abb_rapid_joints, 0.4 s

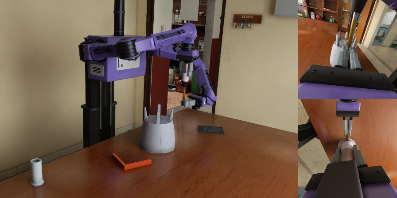R joints 98 10 101 78 49 129 111, 498 30 356, 0 0 -100, 100 3 0, 35. L joints 83 36 57 76 44 -78 71, 500 39 193, -18 -98 0, -98 18 0, 12. Torso joints 786. Base. Camera 1288 -1297 619, -59 77 -26, 79 62 4
T_ROB_R: MoveAbsJ [97.7,9.5,100.6,77.8,48.6,129.5,111.3], vmax, fine, tool0;
T_ROB_R: g_MoveTo 35.4;
T_ROB_L: MoveAbsJ [82.8,36.0,57.4,76.1,44.4,-77.9,70.7], vmax, fine, tool0;
T_ROB_L: g_MoveTo 11.6;
Set_torso [786.4];
Set_base [0.0,0.0,0.0];

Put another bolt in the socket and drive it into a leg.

T_ROB_R: MoveAbsJ [100.5,16.4,101.3,84.1,50.3,132.7,109.6], vmax, fine, tool0;
T_ROB_R: g_MoveTo 25.6;
T_ROB_L: MoveAbsJ [84.7,34.8,55.6,77.9,42.0,-72.8,69.3], vmax, fine, tool0;
